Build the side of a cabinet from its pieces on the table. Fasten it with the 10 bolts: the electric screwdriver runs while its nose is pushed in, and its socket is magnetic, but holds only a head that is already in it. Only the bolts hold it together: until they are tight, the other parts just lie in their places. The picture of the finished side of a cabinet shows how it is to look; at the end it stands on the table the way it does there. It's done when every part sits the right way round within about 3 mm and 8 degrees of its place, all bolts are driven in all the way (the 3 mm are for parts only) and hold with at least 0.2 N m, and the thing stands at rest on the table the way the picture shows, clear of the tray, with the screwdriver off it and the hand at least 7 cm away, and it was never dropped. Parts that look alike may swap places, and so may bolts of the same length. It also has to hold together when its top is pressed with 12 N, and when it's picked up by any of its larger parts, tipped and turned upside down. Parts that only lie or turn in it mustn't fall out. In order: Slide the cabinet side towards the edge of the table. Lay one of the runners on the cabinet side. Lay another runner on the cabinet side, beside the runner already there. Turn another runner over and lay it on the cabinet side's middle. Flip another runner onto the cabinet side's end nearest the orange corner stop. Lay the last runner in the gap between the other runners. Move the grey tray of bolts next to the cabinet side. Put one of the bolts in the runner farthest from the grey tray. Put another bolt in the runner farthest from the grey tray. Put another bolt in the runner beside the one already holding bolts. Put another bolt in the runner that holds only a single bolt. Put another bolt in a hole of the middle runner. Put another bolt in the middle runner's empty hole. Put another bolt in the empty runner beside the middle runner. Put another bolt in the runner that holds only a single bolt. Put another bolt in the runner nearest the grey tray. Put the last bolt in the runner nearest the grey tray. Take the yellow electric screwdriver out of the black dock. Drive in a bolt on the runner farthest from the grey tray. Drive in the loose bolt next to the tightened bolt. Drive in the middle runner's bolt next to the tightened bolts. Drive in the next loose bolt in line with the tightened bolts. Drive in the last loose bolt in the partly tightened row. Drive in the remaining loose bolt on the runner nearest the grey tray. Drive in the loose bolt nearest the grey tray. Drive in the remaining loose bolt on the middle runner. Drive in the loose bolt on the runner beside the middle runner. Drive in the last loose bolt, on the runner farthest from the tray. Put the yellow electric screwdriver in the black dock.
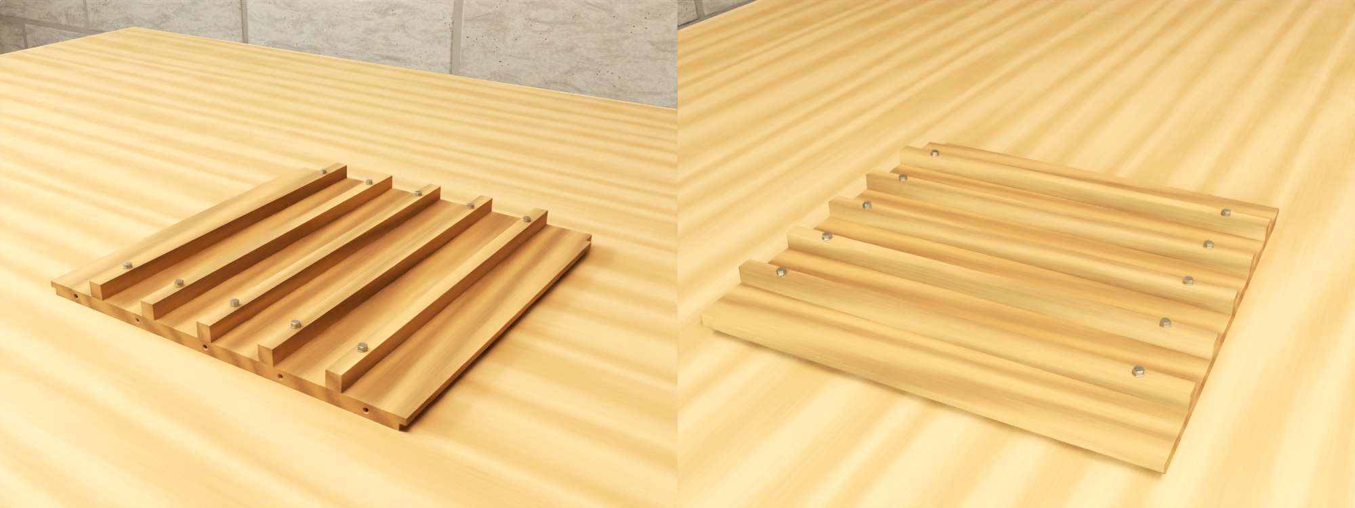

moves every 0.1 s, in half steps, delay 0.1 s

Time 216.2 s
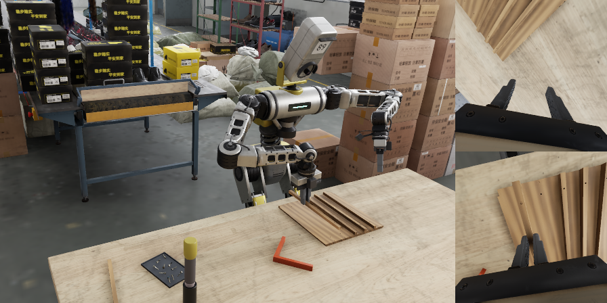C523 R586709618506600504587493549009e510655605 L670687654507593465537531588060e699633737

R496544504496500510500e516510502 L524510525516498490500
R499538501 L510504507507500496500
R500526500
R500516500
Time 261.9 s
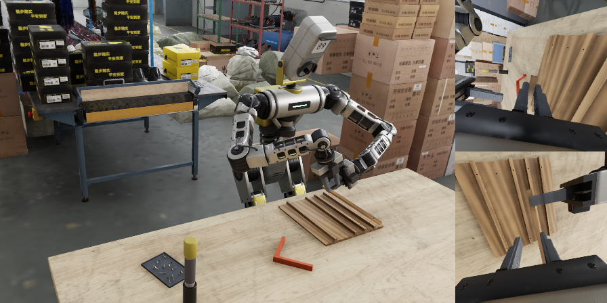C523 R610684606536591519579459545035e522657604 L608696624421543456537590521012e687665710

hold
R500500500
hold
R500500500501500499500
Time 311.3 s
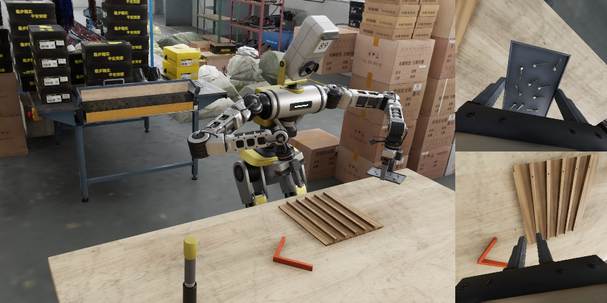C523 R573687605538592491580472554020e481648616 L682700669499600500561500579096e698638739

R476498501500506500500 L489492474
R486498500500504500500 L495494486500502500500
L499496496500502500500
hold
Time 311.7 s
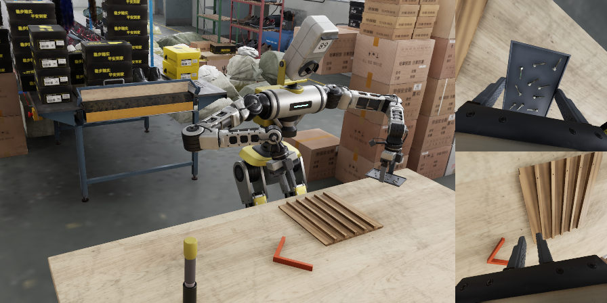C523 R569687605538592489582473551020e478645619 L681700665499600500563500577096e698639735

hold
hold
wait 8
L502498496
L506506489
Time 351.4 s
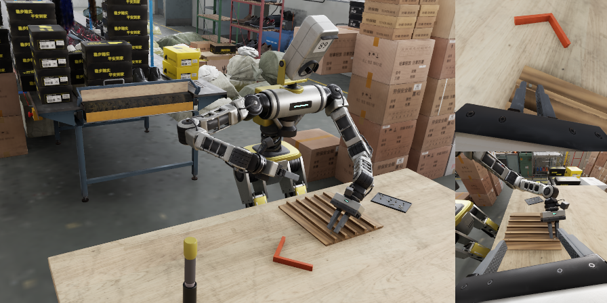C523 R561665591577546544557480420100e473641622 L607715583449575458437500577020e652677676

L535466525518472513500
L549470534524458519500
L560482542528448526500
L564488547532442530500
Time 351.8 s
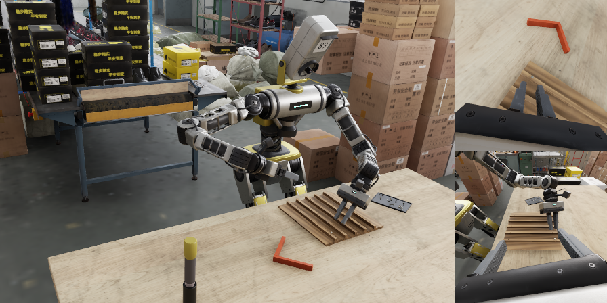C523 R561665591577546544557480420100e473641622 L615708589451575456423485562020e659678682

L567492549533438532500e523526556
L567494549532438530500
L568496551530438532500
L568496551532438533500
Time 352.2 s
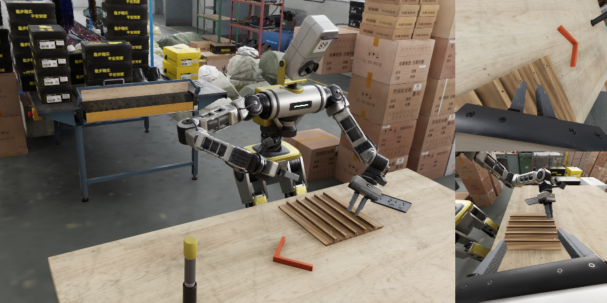C523 R561665591577546544557480420100e473641622 L629706599454575452411456515020e665683694

L568498551530438535500
L567500549529440533500
L567502549528440535500
L568502548526438536500
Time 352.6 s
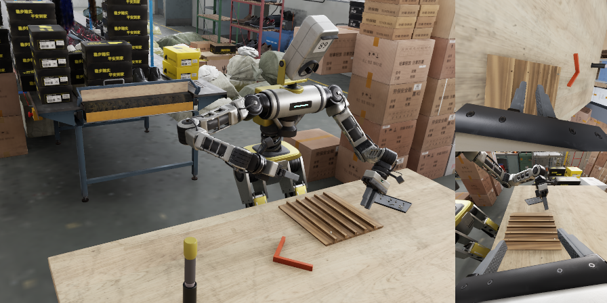C523 R562665591577546544557480420100e473641622 L644705611459575449430438465020e668686707

L568504548526438536500
L565506548526438536500
L565508548525438537500
L568508548523438539500
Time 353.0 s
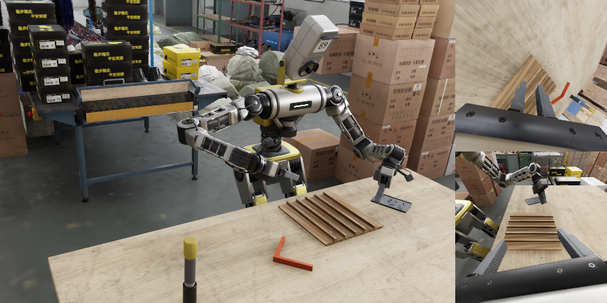C523 R562665591577546544557480420100e473641622 L659706621463575445474435428020e670688719

L571510551523440539500
L570512552522440537500
L568512551522438537500
L567512549520438539500
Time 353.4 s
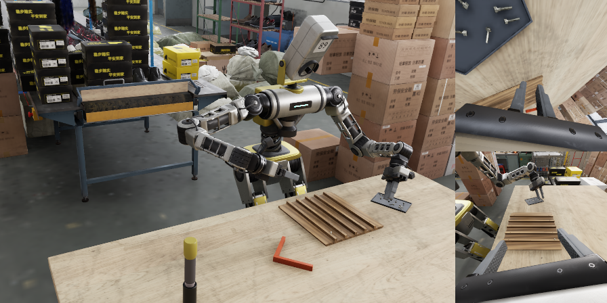C523 R562665591577546544557480420100e473641622 L675708633468575442529449419020e669689729

L570514550519438540500
L571514548518440541500
L566518545516444540500
L556522541513448534500
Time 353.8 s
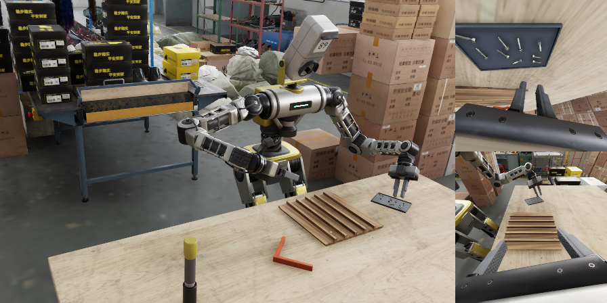C523 R562665591577546544557480420100e473641622 L690710644472574439575477438020e668690736

L540526531511462526500
L525528517507476516500
L513524507504488507500
L504518502
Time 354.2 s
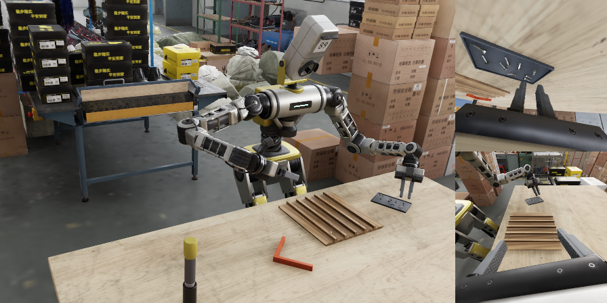C523 R562665591577546544557480420100e473641622 L699716650475574437593499463020e666690738

L499510499
L499504499
hold
hold
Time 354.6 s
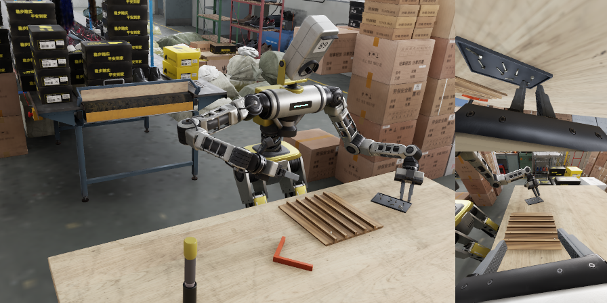C523 R562665591577546544557480420100e473641622 L700718650476574437593500464020e666691738

hold
hold
hold
hold
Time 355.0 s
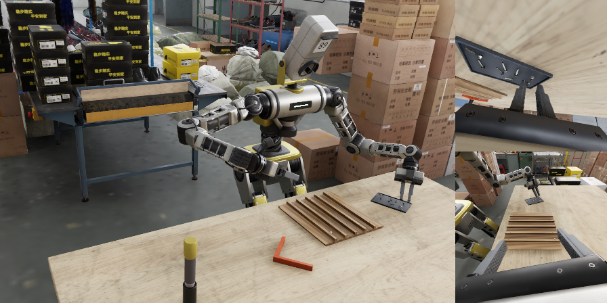C523 R562665591577546544557480420100e473641622 L700718650476574437593500464020e666691738

hold
hold
hold
hold
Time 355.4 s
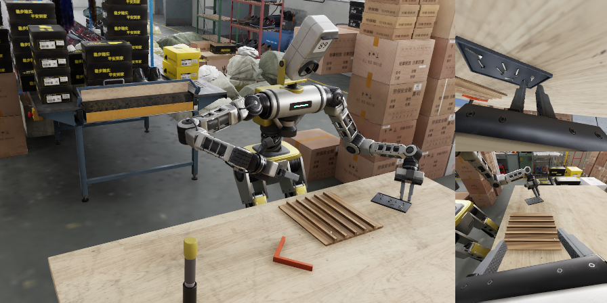C523 R562665591577546544557480420100e473641622 L700718650476574437593500464020e666691738

hold
hold
hold
hold
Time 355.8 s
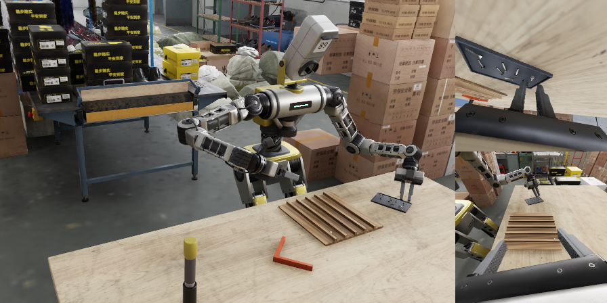C523 R562665591577546544557480420100e473641622 L700718650476574437593500464020e666691738

hold
hold
hold
hold
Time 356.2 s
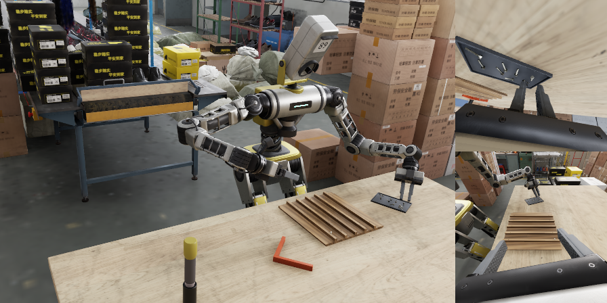C523 R562665591577546544557480420100e473641622 L700718650476574437593500464020e666691738

L500502500500498500497
L500508503500496500500
L498514504500496500500
L499516501
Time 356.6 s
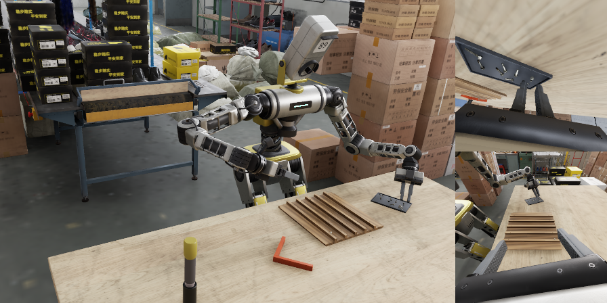C523 R562665591577546544557480420100e473641622 L700719651477574437594500465017e665691738

L500514500500498500500
L500510500
L500506500500500500503
hold
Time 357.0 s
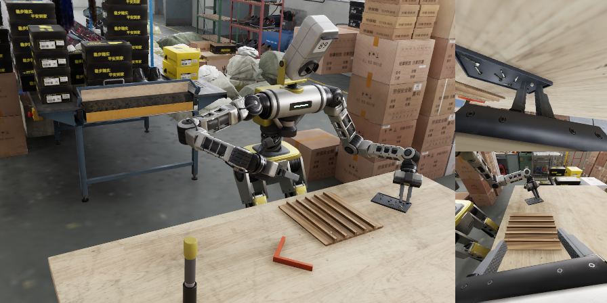C523 R562665591577546544557480420100e473641622 L700722651478574437594500467017e664692739

L500502500500500500495
L500502500500500500480
hold
hold
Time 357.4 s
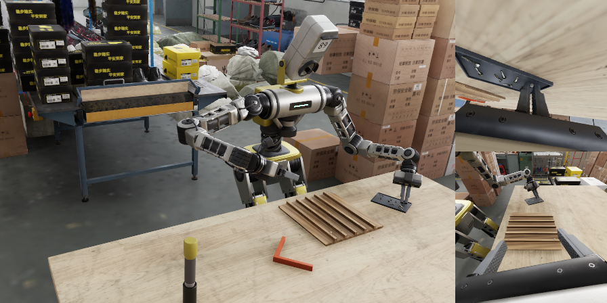C523 R561665591577546544557480420100e473641622 L699722651478574437594500466006e664692739

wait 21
L500496500
L500488500
L493476498499504496500
L483464497497512491500
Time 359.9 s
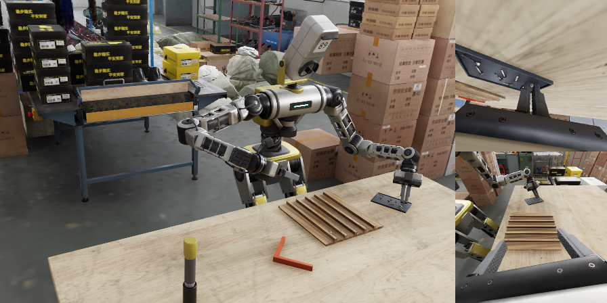C523 R562665591577546544557480420100e473641622 L700721651478574437594500467006e664692739

L465462495495526483500
L445468492489542471500
L427476490485552464500
L417482491485558461500
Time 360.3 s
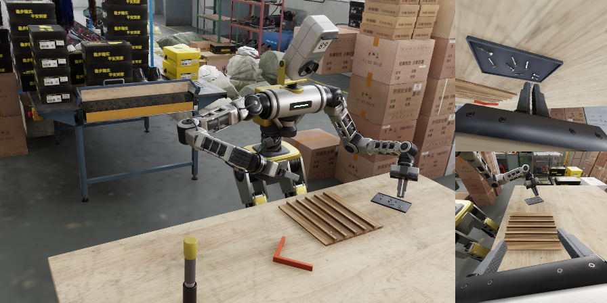C523 R562665591577546544557480420100e473641622 L692714650476574438585485450006e665691741

L417484488484562460500
L418484484481562460500
L417484483481562460500
L415488484481562460500
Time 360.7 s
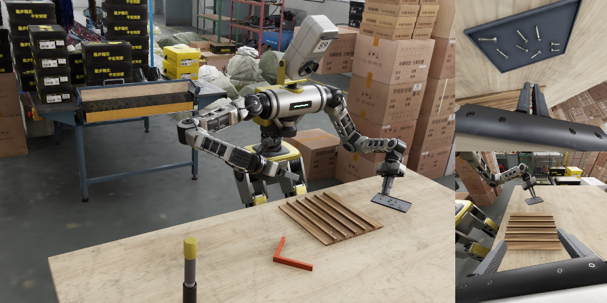C523 R562665591577546544557480420100e473641622 L674710647471575440546456423006e664690744

L414490485480562461500
L410492484478562463500
L407492484478562463500
L407492487477562461500
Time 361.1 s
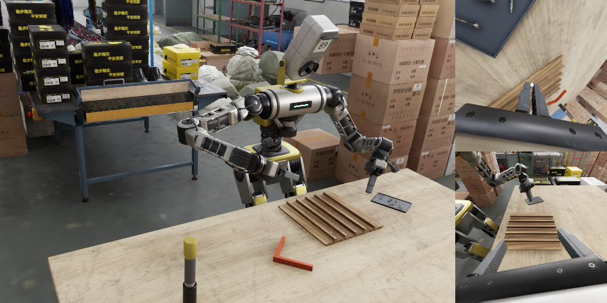C523 R562665591577546544557480420100e473641622 L654707644466575444491438422006e665690742

L407492490475562463500
L405490488475562466500
L408492485475562466500
L410498484474562464500
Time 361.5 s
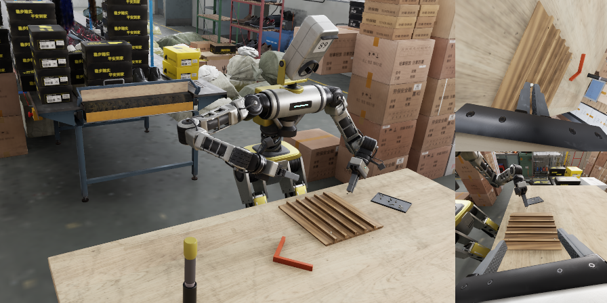C523 R562665591577546544557480420100e473641622 L634706641462575447441436451006e666691736

L408502485472562465500
L407504487472562468500
L407504490472562468500
L408504491471562467500
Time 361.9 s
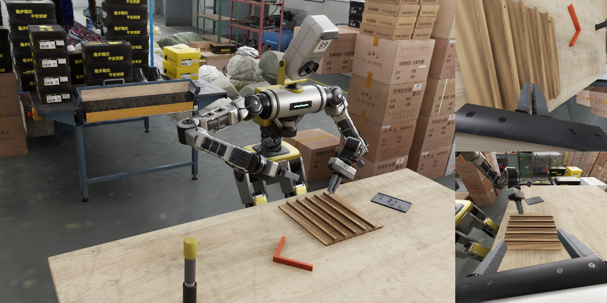C523 R562665591577546544557480420100e473641622 L613706638457576450413450499006e665692725

L408504491470562468500
L408506488468562470500
L414510488469558471500
L420514491471554473500
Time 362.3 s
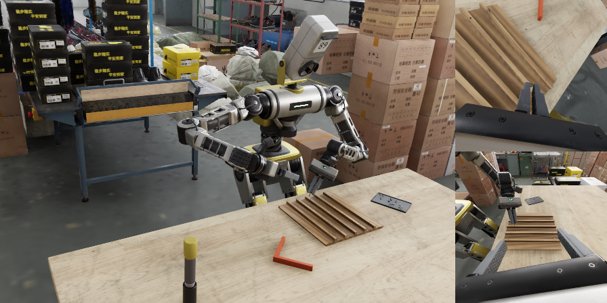C523 R562665591577546544557480420100e473641622 L593707635453575454416478549006e661693712

L435518493476544478500
L458522496485530487500
L479522501492516494500
L493516501
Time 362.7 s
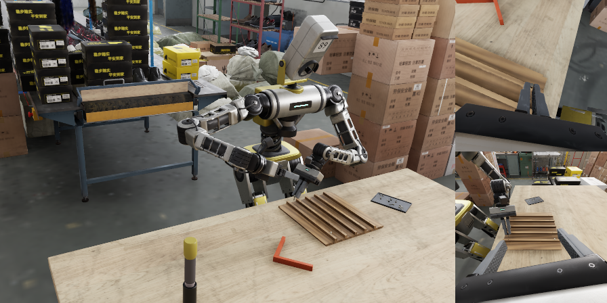C523 R561665591577546544557480420100e473641622 L579711634451575457435502576006e657692703

L499510501
hold
hold
hold
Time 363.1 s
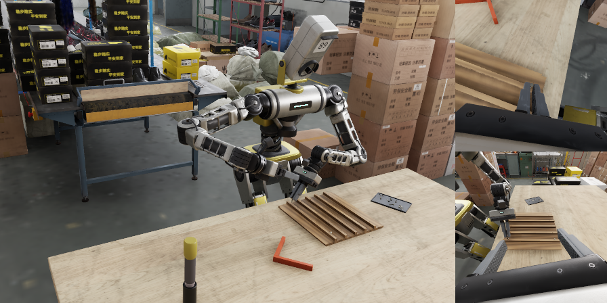C523 R562665591577546544557480420100e473641622 L578714634450575457437503578006e657692704

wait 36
L500502500
L501504499
L501508499
L500510500
L500508500
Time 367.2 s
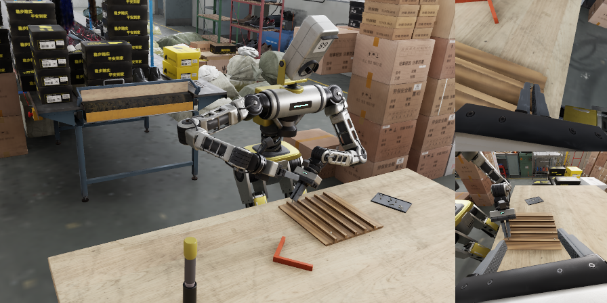C523 R562665591577546544557480420100e473641622 L578715634450575457437503578006e657692704

L500506500
L500506500
hold
hold
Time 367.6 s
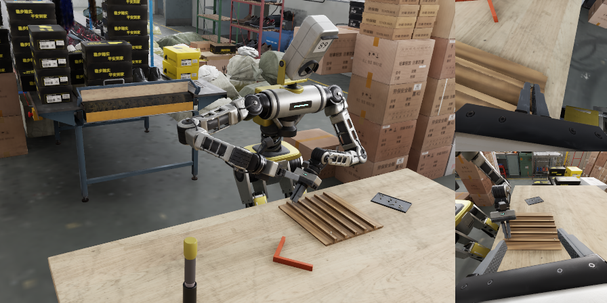C523 R562665591577546544557480420100e473641622 L578716634450575456437503578006e657693704

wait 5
L500504500
L499504501
hold
hold
L501506501
hold
hold
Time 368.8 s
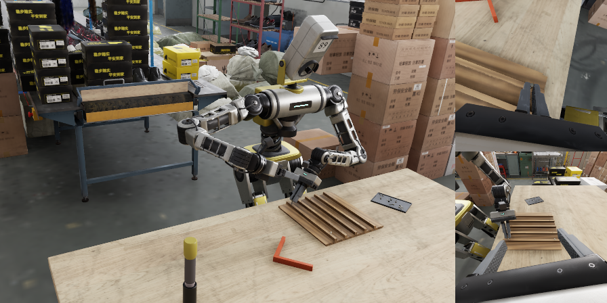C523 R562665591577546544557480420100e473641622 L578716634450574456437504578006e657693705

hold
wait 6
L499496501
L499484501
hold
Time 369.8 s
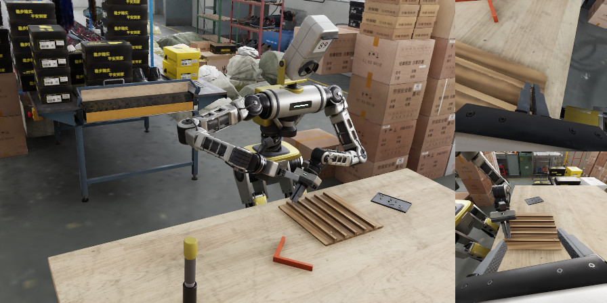C523 R562665591577546544557480420100e473641622 L578715634450575456437503578006e657693704

hold
hold
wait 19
L500502500
L501504501
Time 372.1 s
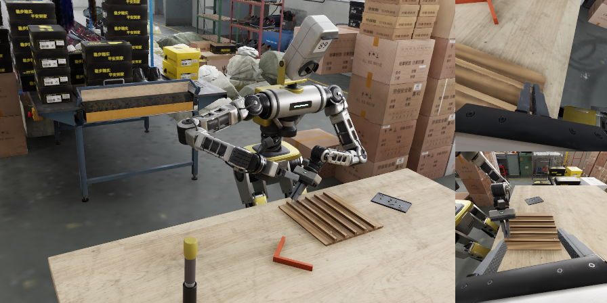C523 R562665591577546544557480420100e473641622 L578714634450575457437503578006e657692703

L501506501
L500510500
L500510500
L500508500
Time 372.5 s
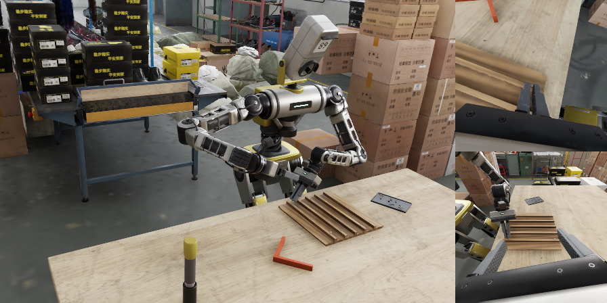C523 R562665591577546544557480420100e473641622 L578715634450575457437503578006e657693704

L500506500
hold
hold
L500498500
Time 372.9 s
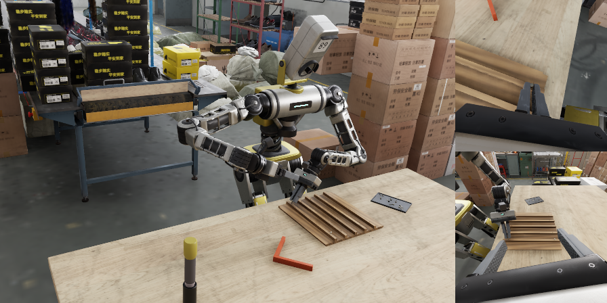C523 R562665591577546544557480420100e473641622 L578716634450575457437503578006e657693705

hold
hold
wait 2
L500504500
L500506500
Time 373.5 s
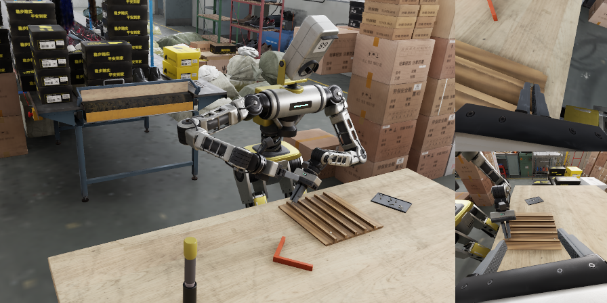C523 R562665591577546544557480420100e473641622 L578716634450575457437503578006e657693705

hold
L500502500
hold
hold
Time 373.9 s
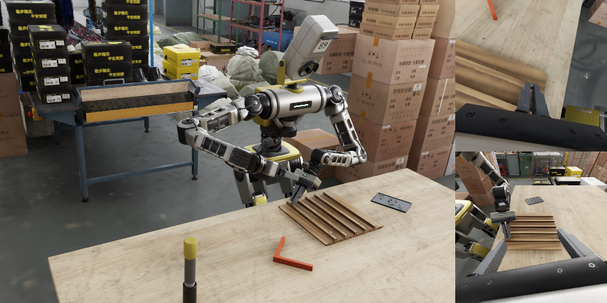C523 R562665591577546544557480420100e473641622 L578717634450575457437503578006e657693705

hold
hold
hold
hold
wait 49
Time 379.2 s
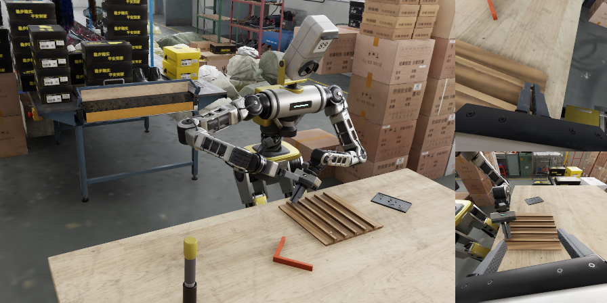C523 R562665591577546544557480420100e473641622 L578717634450575457437503578006e657693705

hold
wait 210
L500500500500500500514
hold
hold
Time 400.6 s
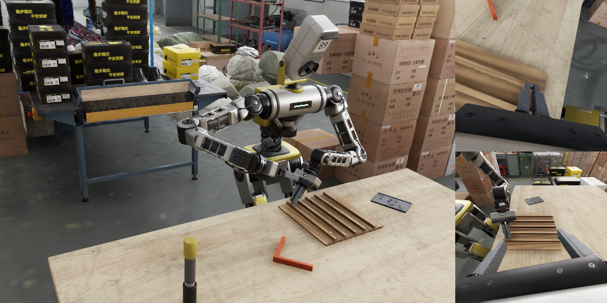C523 R562665591577546544557480420100e473641622 L578717634450575457437503578006e657693705

hold
hold
hold
L500498500
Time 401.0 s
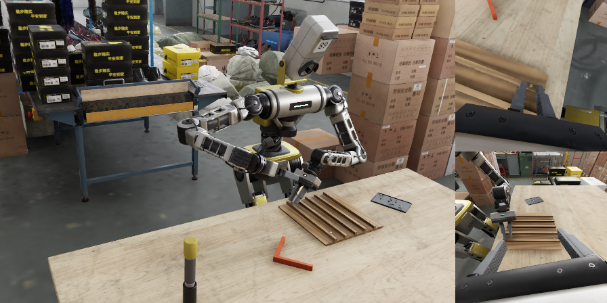C523 R562665591577546544557480420100e473641622 L578717634450575457437503578020e657693705

L501490501
L506478503501498499500
L515468505506494500500
L532464505513486505500
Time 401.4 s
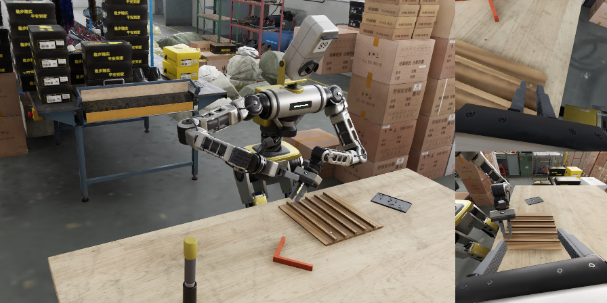C523 R562665591577546544557480420100e473641622 L579714635451576457436503577020e657692704

L558466508522474509500
L579472510534462512500
L589480509542454515500
L595486509544450516500
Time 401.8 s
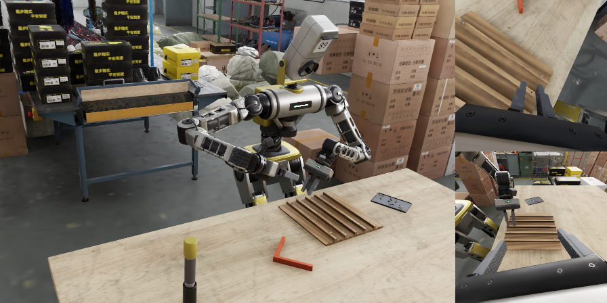C523 R562665591577546544557480420100e473641622 L593707636455580462421484559020e662690706

L599490513546450517500
L600492515546450517500
L600494512545448515500e524488519
L599496511545450515500
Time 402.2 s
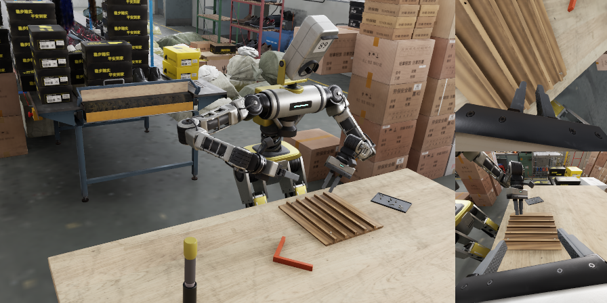C523 R562665591577546544557480420100e473641622 L614704639457586474410459516020e669687711

L599500511545450515500
L599506511545450515500
L597512512544450516500
L597514512544450516500e532472513
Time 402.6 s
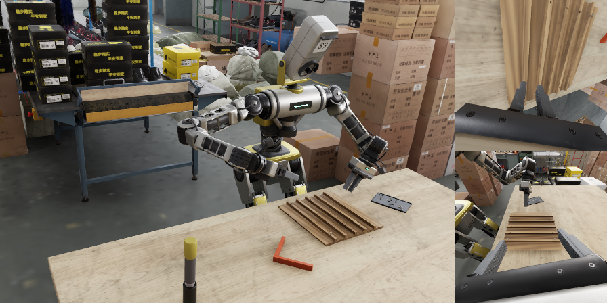C523 R562665591577546544557480420100e473641622 L636705642453587486419452466020e674684714

L597514515544452514500e537464512
L596516516544452514500e539460509
L593518513542452515500
L593516510542452515500e523468495
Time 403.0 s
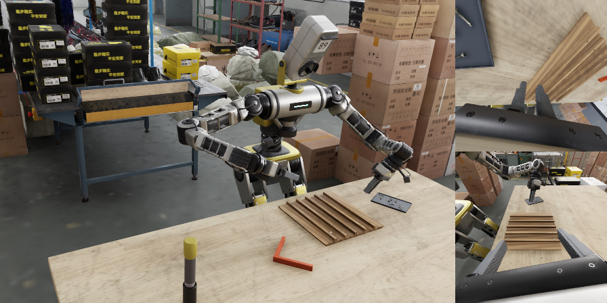C523 R561666591577546544557480420100e473641622 L658708645446584497445462425020e681677717

L590516513544452514500e524462491
L587518516542452515500
L580522514538456514500
L565524510531466509500
